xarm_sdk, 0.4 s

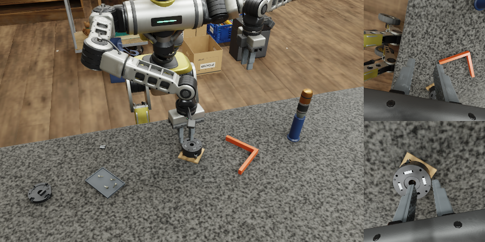R 463 -15 92, 0 0 -100, 14 -99 0, 27. L 315 251 268, 0 1 -100, 100 8 0, 31. Base. Camera 1242 -236 842, -74 20 -64, 25 97 1
right.set_servo_cartesian([462.9, -15.1, 92.4, -179.9, -0.3, 7.8])
right.set_gripper_position(206)
left.set_servo_cartesian([315.3, 250.8, 268.4, -179.8, -0.3, 94.9])
left.set_gripper_position(243)
base.move(0.0, 0.0, 0.0)

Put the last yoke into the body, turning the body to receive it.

right.set_servo_cartesian([454.0, -40.2, 104.8, -180.0, -0.8, -13.7])
right.set_gripper_position(230)
left.set_servo_cartesian([315.2, 250.7, 268.4, -179.9, -0.3, 94.9])
